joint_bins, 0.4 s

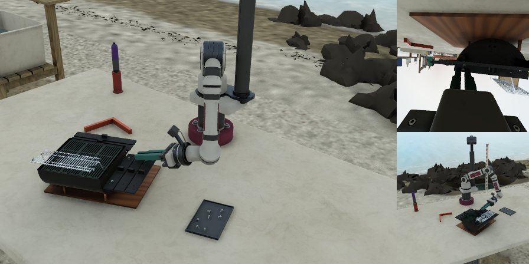R joints -37 59 100 -94 98 -50, 380 19 98, 26 -92 -29, 96 27 -1, 6. Camera 1178 902 839, -68 -55 -49, -64 77 1

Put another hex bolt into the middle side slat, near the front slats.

128 130 128 128 127 130 21
